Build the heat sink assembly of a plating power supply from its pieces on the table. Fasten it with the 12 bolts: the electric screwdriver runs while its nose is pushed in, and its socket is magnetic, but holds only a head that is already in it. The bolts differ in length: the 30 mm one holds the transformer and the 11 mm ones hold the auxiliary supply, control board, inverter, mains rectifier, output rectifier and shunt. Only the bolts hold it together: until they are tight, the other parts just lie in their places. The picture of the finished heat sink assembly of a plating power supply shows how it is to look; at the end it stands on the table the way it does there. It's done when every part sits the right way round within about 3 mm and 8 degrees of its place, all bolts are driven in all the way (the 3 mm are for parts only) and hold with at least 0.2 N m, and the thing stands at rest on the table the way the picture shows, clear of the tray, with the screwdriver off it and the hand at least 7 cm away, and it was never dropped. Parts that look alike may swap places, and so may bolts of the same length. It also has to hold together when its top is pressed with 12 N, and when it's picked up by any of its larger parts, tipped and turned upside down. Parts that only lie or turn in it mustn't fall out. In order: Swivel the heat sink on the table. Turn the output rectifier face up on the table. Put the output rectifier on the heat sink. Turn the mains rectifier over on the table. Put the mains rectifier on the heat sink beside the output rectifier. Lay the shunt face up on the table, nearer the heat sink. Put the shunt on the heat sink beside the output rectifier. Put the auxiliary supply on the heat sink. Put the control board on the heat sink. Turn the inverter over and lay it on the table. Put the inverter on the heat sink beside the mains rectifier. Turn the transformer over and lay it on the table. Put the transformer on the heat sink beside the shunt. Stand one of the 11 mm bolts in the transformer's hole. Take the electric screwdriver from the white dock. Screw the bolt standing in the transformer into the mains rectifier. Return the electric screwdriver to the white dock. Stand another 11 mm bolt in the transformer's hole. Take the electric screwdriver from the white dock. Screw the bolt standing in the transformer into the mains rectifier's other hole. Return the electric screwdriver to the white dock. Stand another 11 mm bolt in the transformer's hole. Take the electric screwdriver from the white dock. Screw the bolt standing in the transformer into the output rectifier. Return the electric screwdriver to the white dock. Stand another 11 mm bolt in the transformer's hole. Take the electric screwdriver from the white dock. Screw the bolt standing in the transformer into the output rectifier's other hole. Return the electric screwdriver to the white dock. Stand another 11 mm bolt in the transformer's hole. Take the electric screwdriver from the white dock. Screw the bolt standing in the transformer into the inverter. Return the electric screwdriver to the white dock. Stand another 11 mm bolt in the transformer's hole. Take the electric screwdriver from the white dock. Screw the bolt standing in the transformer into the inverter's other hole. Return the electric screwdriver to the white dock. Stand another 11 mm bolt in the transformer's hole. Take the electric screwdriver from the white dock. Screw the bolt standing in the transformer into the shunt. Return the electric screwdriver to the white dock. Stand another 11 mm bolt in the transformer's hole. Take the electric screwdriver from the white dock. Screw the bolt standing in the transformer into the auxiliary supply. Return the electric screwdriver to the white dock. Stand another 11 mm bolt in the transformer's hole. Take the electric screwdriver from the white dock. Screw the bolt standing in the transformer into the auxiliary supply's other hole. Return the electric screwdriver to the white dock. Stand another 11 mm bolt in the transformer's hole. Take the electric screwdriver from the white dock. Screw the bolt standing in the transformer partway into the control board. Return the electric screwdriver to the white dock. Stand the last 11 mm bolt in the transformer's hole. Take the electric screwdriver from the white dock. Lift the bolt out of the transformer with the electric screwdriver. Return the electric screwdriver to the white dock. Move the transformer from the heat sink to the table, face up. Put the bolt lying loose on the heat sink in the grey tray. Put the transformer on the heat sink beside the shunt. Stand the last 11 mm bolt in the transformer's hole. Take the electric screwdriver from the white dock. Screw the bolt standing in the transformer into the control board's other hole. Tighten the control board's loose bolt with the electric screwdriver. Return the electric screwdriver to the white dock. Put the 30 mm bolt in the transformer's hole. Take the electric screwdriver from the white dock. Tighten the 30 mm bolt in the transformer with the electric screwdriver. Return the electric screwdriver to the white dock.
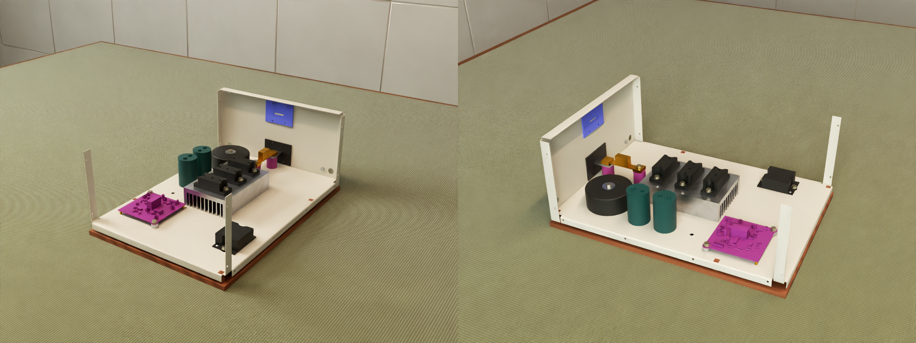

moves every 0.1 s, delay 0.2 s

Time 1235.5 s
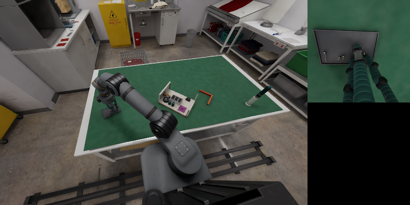C553 R416687374500600499521501598034e458586344

R498498498
R501496499
R505494501
R507494502
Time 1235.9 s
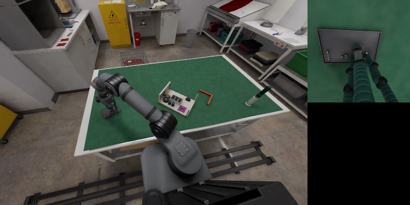C553 R415686373500600499521501598034e458586343

R506494503
R504496501
hold
hold
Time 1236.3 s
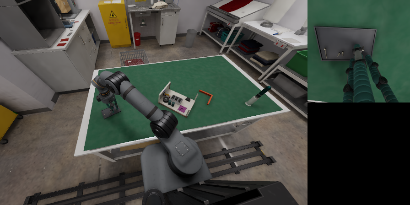C553 R417684373500600499521501598034e460583344

hold
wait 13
R500500501500500500482
R501501501500501500500
R501502500
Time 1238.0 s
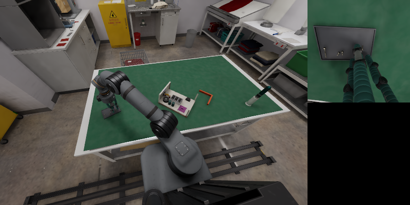C553 R418684373500600499521501598034e460582344

R501504501500502500500
R501505501500503500500
R501505501500504500500
R501504500500503500500
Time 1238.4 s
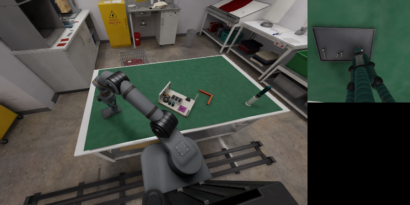C553 R418685374500600499524501597016e460583344

R501504500
R501504500
R500504500500501500500
R500503500
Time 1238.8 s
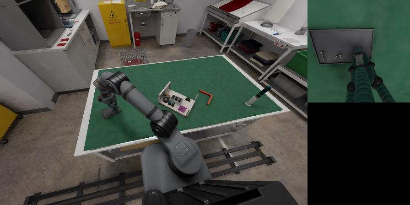C553 R419687374500600499527501596016e460584344

R500502500
R500502500
R500502500
R500502500
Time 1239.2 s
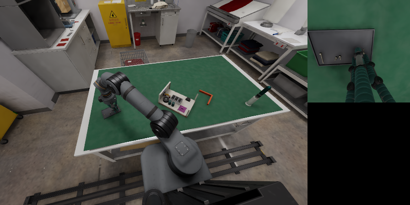C553 R419688374500600499528501596016e460585345

R500502500
R500502500
R500500500
hold
hold
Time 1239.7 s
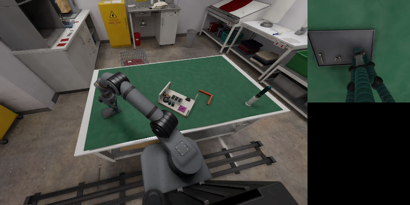C553 R419689374500600499528501596016e459585345

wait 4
R500500500500500500491
hold
hold
hold
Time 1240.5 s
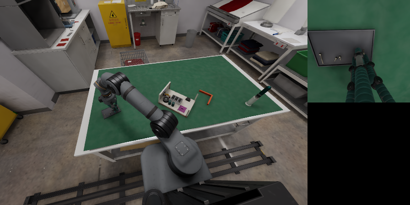C553 R419688374500600499528501596010e460585345

hold
R500500500500500500497
hold
hold
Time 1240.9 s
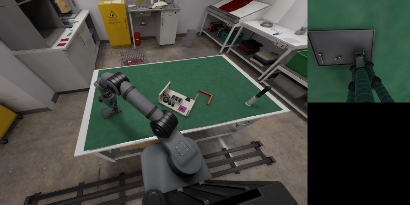C553 R419688374500600499528501596009e460585345

hold
hold
hold
hold
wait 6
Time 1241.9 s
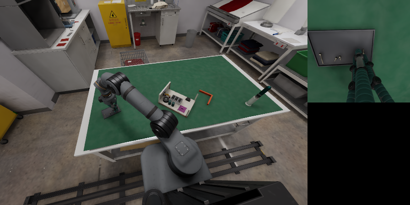C553 R419688374500600499528501596009e460585345

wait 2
R500499500
R501495500500501500500
R501490500500503500500
R503483501500509500500
R507477502500517500500
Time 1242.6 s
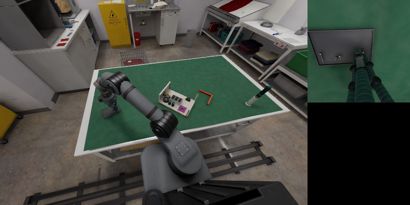C553 R419688374500600499528501596009e460584344

R510472502500525500500
R513469502500532500500
R514467503500536499500
R514466503500537499500
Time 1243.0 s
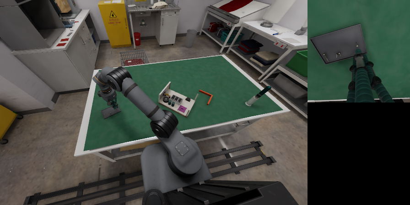C553 R422676375500600499556501583009e463577343

R513467502500537500500
R513467502499537500500
R513469503499535499500
R511473503500531499500
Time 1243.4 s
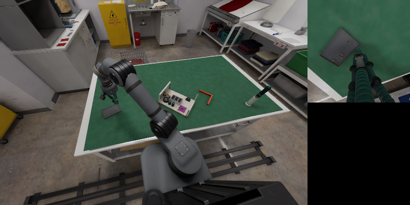C553 R428661376499600500592501540009e470567341

R508480502500523499500
R506487501500515499500
R503493500500508500500
hold
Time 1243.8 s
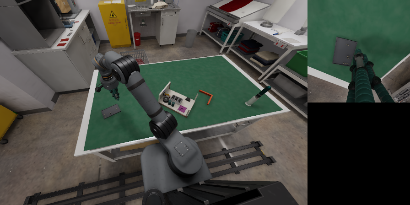C553 R432651377500600500600500499009e474561339

hold
hold
hold
B500498500
B500492500
